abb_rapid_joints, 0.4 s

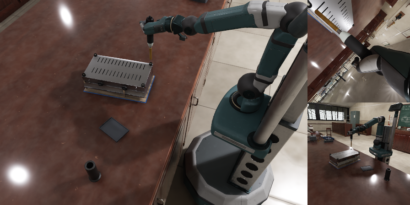R joints -8 -13 128 -15 -91, 583 42 307, 87 -48 -13, 47 88 -13, 0, tips 35 61 104, 19 35 71, 5 34 71. Torso joints 419. Base. Camera 13 847 944, 34 -53 -78, -84 -53 -1
MoveAbsJ [-8.3,-13.2,128.4,-14.6,-91.2], vmax, fine, tool0;
g_MoveTo 0.0;
Set_thumb [35.2,61.4,104.0];
Set_index [19.4,35.1,71.2];
Set_middle [5.5,34.5,70.6];
Set_torso [419.3];
Set_base [0.0,0.0,0.0];

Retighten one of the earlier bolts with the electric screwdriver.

MoveAbsJ [-8.4,-13.2,128.2,-14.1,-91.0], vmax, fine, tool0;
Set_thumb [34.3,64.4,102.5];
Set_index [21.2,46.4,55.5];
Set_middle [6.1,43.3,55.9];
Set_base [-0.1,0.0,0.0];
